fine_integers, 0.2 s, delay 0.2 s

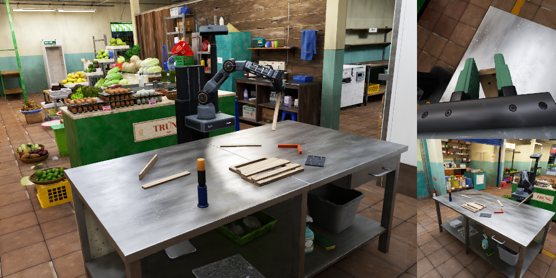R 437 407 1054, -45 63 -63, 81 58 0, 25. Base. Camera 2202 -1342 1415, -81 51 -28, 54 84 -4
43675,40709,105391,-10516,-20495,-5046,2507,0,0,0

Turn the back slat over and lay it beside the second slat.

50129,33352,108651,-12820,-17517,-7594,0,0,0,3
